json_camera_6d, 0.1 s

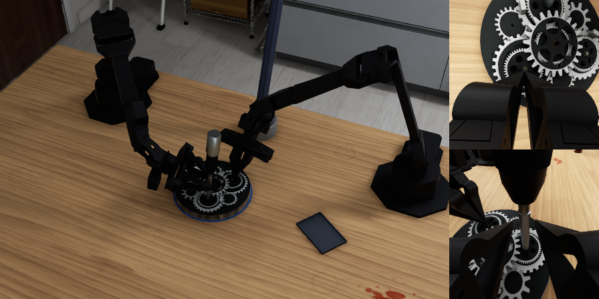R -39 89 1586, 83 51 22, -20 64 -74, 30. L 30 66 1674, -29 86 43, -88 -41 24, 0. Camera 1231, -1 -73 -68
{"right": {"position": [-0.039, 0.089, 1.586], "rotation": [0.522, -0.569, -0.635, -0.199, 0.643, -0.740], "gripper": 0.030}, "left": {"position": [0.030, 0.066, 1.674], "rotation": [-0.380, 0.306, -0.873, -0.879, -0.413, 0.238], "gripper": 0.000}}

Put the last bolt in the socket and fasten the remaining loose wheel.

{"right": {"position": [-0.039, 0.088, 1.586], "rotation": [0.489, -0.515, -0.704, -0.397, 0.587, -0.705], "gripper": 0.030}, "left": {"position": [0.030, 0.067, 1.674], "rotation": [-0.380, 0.307, -0.873, -0.879, -0.413, 0.238], "gripper": 0.000}}
